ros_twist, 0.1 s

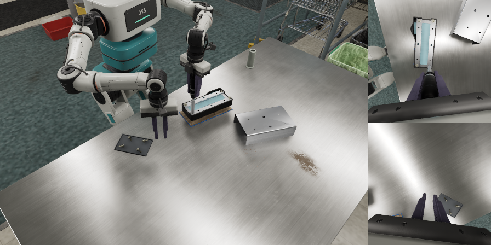R 519 -339 914, 0 0 -100, -74 -67 0, 22. L 495 -83 951, 0 0 -100, 98 -18 0, 31. Base. Camera 1042 -913 1745, -41 58 -70, 81 59 1

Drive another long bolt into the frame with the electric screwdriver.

right_twist: {linear: {x: 0.000, y: 0.000, z: 0.000}, angular: {x: 0.00, y: 0.00, z: 0.00}}
right_gripper: {position: 0.022}
left_twist: {linear: {x: 0.000, y: 0.000, z: 0.000}, angular: {x: 0.00, y: 0.00, z: 0.00}}
left_gripper: {position: 0.014}
cmd_vel: {linear: {x: 0.000, y: 0.000}, angular: {z: 0.00}}
